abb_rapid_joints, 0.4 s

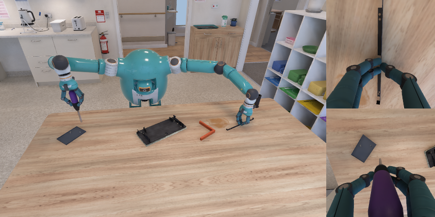R joints 110 98 -60 96 109 -105 -61, 474 -403 1021, 2 6 -100, 1 100 6, 24, tips 0 -20 144, 12 22 146, -12 20 146. L joints 80 92 -72 57 -73 79 4, 476 630 778, -7 -3 -100, 94 33 -8, 0, tips 0 7 144, 12 -5 145, -12 -5 146. Torso joints 374. Base. Camera 1442 -44 1586, -83 12 -55, 14 99 0
T_ROB_R: MoveAbsJ [110.1,98.4,-60.2,96.2,109.0,-104.6,-60.7], vmax, fine, tool0;
T_ROB_R: g_MoveTo 23.9;
T_ROB_R: Set_thumb [0.0,-19.9,143.8];
T_ROB_R: Set_index [11.5,22.1,145.6];
T_ROB_R: Set_middle [-11.5,20.1,145.9];
T_ROB_L: MoveAbsJ [80.2,91.6,-71.8,57.2,-72.5,79.0,3.7], vmax, fine, tool0;
T_ROB_L: g_MoveTo 0.0;
T_ROB_L: Set_thumb [0.0,6.7,144.3];
T_ROB_L: Set_index [11.5,-5.4,145.5];
T_ROB_L: Set_middle [-11.5,-4.6,146.1];
Set_torso [374.0];
Set_base [0.0,0.0,0.0];

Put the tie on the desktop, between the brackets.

T_ROB_R: MoveAbsJ [110.2,98.4,-60.1,96.2,109.0,-104.7,-60.6], vmax, fine, tool0;
T_ROB_R: g_MoveTo 9.2;
T_ROB_R: Set_thumb [0.0,6.3,131.7];
T_ROB_R: Set_index [11.5,-1.9,135.6];
T_ROB_R: Set_middle [-11.5,-0.8,137.0];
T_ROB_L: MoveAbsJ [80.4,92.1,-71.7,57.8,-72.6,79.4,3.8], vmax, fine, tool0;
T_ROB_L: Set_thumb [0.0,-21.2,125.3];
T_ROB_L: Set_index [11.5,14.9,133.4];
T_ROB_L: Set_middle [-11.5,18.0,132.6];
Set_base [0.0,-0.1,0.0];
